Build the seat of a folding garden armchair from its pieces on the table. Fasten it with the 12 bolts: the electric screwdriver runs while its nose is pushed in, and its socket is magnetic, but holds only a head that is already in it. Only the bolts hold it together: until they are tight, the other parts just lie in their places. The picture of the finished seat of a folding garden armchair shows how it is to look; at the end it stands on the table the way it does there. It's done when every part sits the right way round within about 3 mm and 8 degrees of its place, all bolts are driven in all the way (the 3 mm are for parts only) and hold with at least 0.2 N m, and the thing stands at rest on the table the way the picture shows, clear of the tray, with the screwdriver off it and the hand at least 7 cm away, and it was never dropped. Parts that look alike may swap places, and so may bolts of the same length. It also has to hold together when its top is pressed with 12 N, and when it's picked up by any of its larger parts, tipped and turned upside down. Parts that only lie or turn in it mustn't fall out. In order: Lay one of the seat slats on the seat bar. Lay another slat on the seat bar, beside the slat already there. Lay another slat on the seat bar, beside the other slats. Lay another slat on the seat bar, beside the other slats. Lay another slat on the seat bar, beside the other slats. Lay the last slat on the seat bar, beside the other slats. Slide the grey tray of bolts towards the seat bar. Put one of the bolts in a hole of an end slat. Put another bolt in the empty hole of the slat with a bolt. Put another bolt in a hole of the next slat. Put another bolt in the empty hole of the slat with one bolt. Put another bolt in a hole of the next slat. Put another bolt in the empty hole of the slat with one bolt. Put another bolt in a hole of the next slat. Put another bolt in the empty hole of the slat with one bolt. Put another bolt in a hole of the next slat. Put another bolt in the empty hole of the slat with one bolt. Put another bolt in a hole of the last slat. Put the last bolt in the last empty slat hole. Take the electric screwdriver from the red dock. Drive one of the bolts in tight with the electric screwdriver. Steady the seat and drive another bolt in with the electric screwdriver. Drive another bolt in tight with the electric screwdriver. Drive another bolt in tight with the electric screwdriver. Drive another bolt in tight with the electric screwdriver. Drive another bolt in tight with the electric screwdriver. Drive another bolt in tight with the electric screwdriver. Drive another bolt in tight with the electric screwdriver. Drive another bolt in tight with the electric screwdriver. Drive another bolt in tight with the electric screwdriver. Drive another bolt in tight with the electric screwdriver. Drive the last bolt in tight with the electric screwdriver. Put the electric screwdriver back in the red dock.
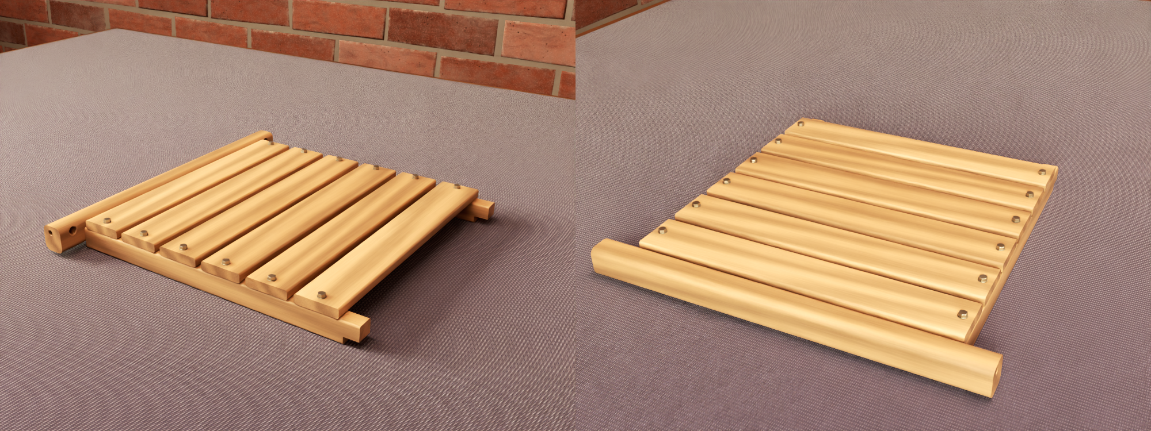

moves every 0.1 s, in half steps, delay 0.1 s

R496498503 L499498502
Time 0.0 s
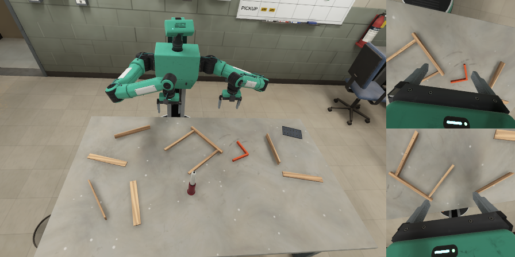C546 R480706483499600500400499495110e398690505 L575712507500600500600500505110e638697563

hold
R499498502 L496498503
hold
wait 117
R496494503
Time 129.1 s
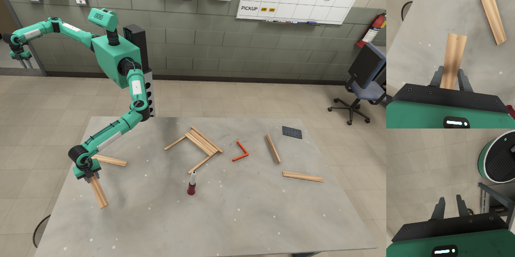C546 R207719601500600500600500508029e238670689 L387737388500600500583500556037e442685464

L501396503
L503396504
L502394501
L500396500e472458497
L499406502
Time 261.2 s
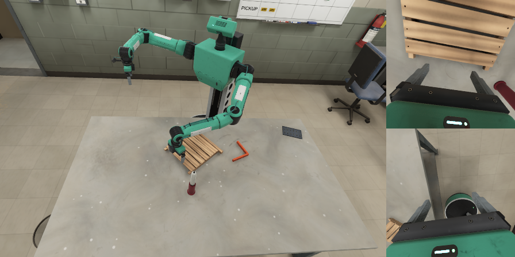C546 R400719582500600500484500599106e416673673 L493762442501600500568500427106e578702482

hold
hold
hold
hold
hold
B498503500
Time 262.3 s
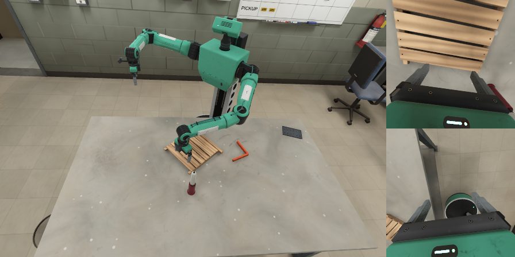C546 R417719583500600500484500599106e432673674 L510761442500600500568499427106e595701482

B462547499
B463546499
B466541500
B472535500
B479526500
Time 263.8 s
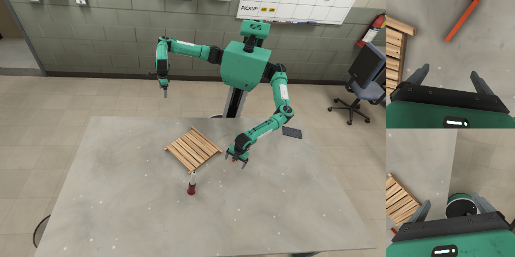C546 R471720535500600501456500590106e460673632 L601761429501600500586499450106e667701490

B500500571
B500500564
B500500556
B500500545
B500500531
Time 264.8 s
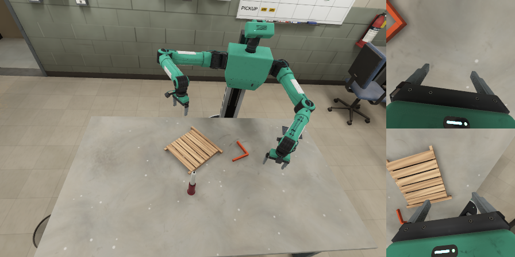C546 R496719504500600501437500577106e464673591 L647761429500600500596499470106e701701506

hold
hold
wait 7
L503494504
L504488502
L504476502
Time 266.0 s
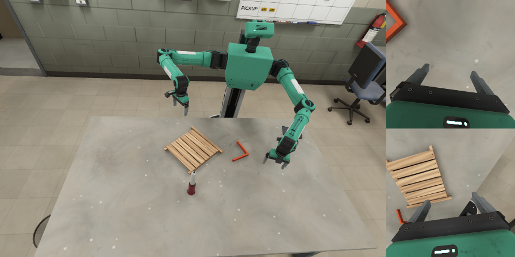C546 R496719504500600501437500577106e464673591 L647759429500600500596499470106e701701505

L503468504
L511466514500506500500
L520468526500512500500
L536478543500520500500
L550490561500528500500
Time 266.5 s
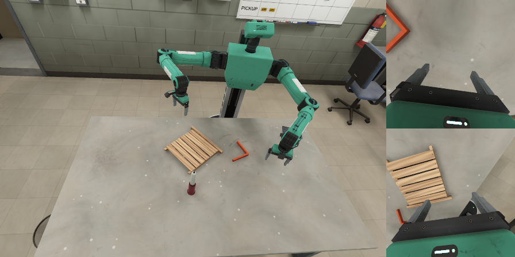C546 R496719504500600501437500577106e464673591 L651752434501600499593499462106e710698507

L559502573502536501500e592504531
L564510582502540501504
L566514587502542501500
L567514588502542501500
L569516589502542501500
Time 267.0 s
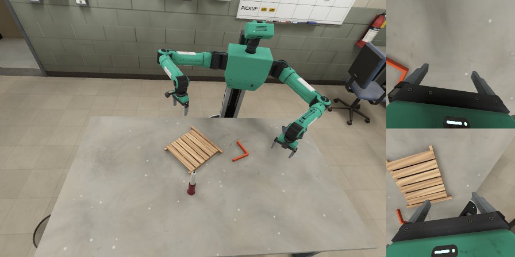C546 R496719504500600500437500577106e464673591 L667755455500600499573499432110e736700519

L569514589500542500500e584498560
L569512589501540498500
L570510587503540499500
L568512586502542501500
L567512585502542501500
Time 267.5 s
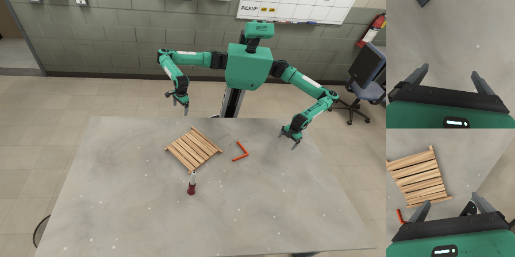C546 R496719504500600501437500577106e464673591 L686758479500600499542499409110e758699538

L564510586502542501500
L564510586503542499500e557482578
L565512585501540498500
L566512583500540500500
L567514584502540501500
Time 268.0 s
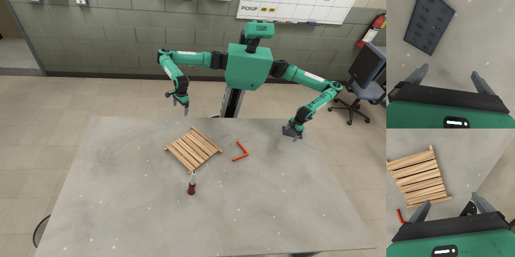C546 R496719504500600501437500577106e464673590 L705762503500600499500499400110e774695561

L567512584502540501500
L557518574500536500500
L544524558500528500500
L527528539501518498500
L517532524501512498500
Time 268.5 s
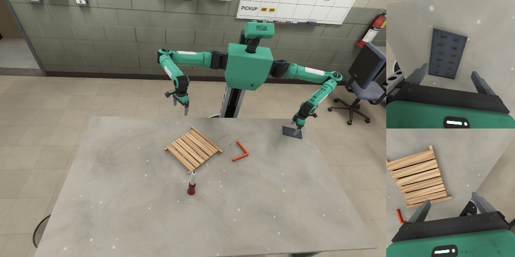C546 R496719504500600500437500577106e464673590 L716768519500600500474500403110e781691582

L508528511
L504518505
L501508503
hold
hold
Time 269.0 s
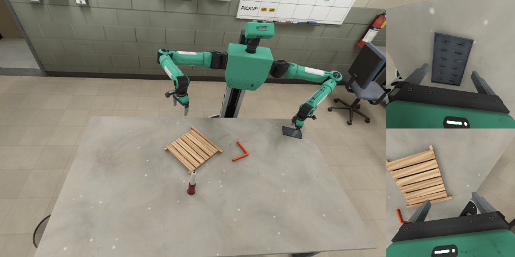C546 R496719504500600501437499577106e464673590 L717772520500600500473500404110e781691583

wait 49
L499500502
L499504502
L501510503
L500516504
L499520506
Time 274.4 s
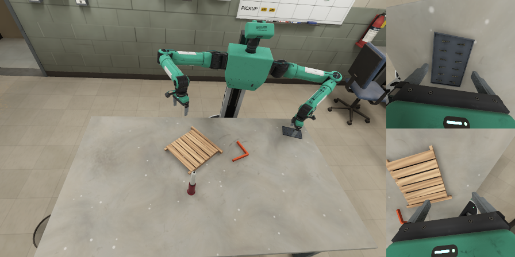C546 R496719504500600501437499577106e464673590 L717774520500600500473500404110e781691582

L501520507
L502518505
L501512503499500502500
L501508503
hold
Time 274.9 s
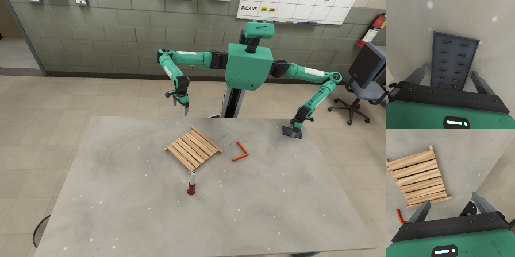C546 R496719504500600501437499577106e464673590 L717779521499600500473500404110e781692582

hold
L499498502500500500472
hold
hold
hold
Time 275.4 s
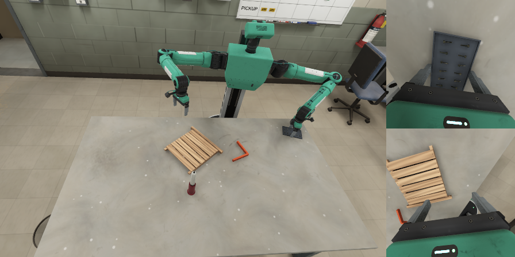C546 R496719504500600501437499577106e464673590 L717779521499600500473500404096e781692582

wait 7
L500496500
L500494500
L496492500
L488488501500498500500
L475484501500496500500
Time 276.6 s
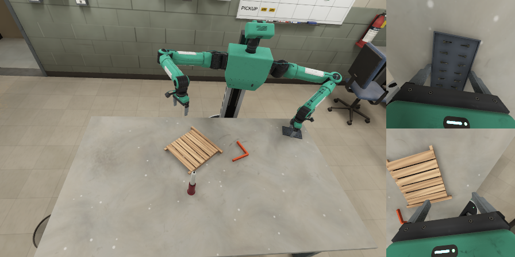C546 R497719504500600501437499577106e464673590 L716779521499600500474500404096e781692581

L462482503499496497500e491504469
L449478503499494497500
L434480502500492500500
L425488502500490500500
L419492501500490500500
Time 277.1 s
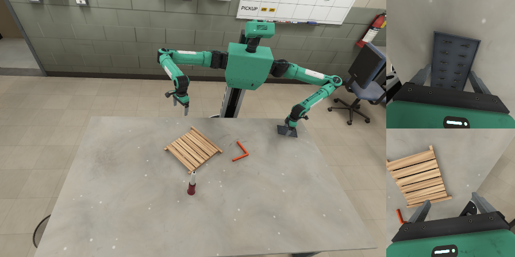C546 R496719504500600501437499577106e464673590 L700776521500600500482501402096e777696569

L416492502500490500500
L415494504500490500500
L415496504500490500500e453530420
L413494503497490501500
L411492502498490499500
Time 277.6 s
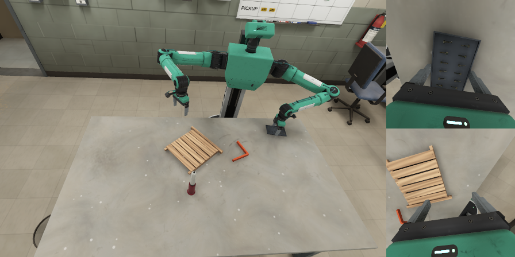C546 R496719504500600501437499577106e464673590 L679776521500600500491500400096e766705549

L412490505500490500500
L413492503500488500500
L414492501500488500500
L414494501500490500500
L416494502499490502500e423522445
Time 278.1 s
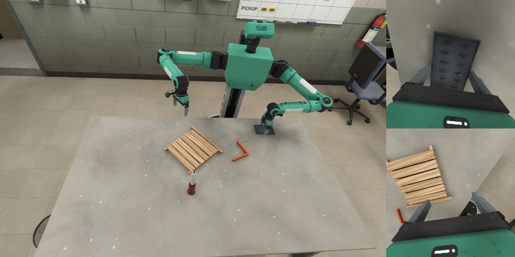C546 R496719504500600501437499577106e464673590 L655776521500600500501500400096e747714530

L418494503499490502500
L419494506500490500500
L420496507500488500500
L418494503500488500500
L419494501500490500500
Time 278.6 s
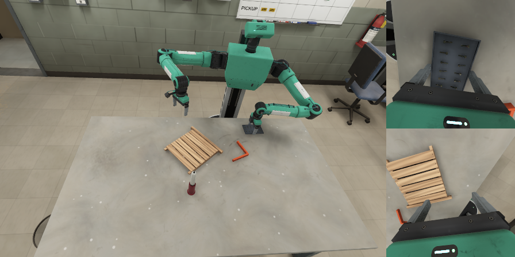C546 R496719504500600501437499577106e464673591 L630776521500600500513500401096e725721519

L419492501500490500500e415510468
L418492503499488502500
L416492502497488501500
L417492500500490500500
L418492499500490500500
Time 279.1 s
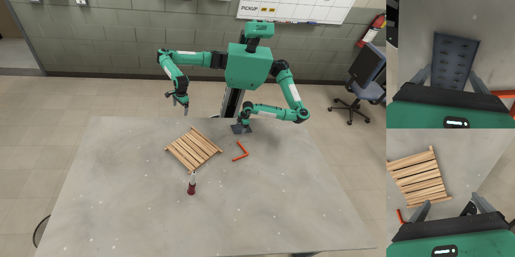C546 R496719504500600501437500577106e464673591 L609776521500600500523500403096e702724512

L421494500500490500500
L429494502500490500500
L440494503499492502500
L453496503499494502500
L467496503500494500500
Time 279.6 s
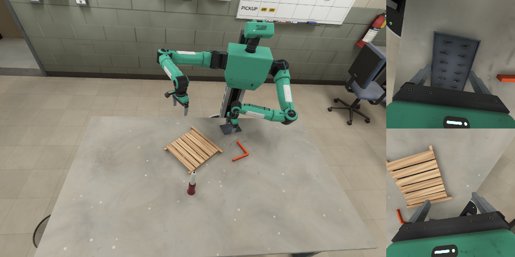C546 R496719504500600501437500577106e464673591 L590777521500600500531500405096e683727511

L479494501
L490492502e486492497
hold
hold
hold
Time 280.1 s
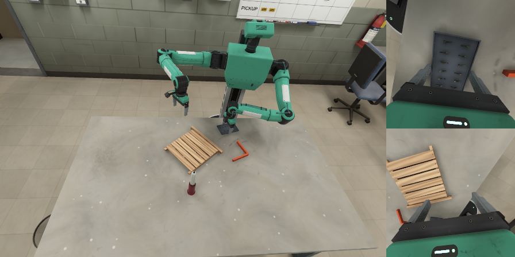C546 R496719504500600501437500577106e464673591 L588777521500600500532500405096e680726511

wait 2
L502494501498498499500
L502496501
L501498503
L503500504
L503500504
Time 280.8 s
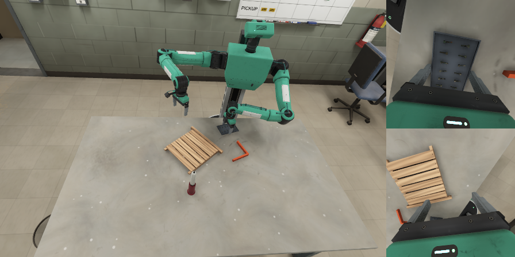C546 R496719504500600501437500577106e464673591 L588778521500600500533499406096e680727511

L502500501
L502500501
L501500503
hold
L502492501
hold
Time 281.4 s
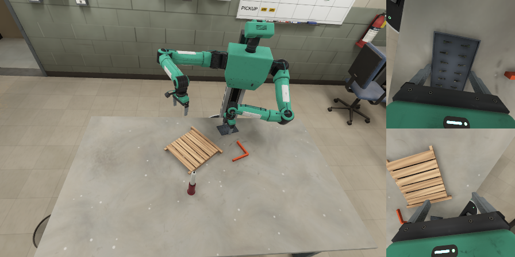C546 R496719504500600501437500577106e464673591 L588779521500600500533500406096e680727511

hold
hold
hold
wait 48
L503498504500500500514
hold
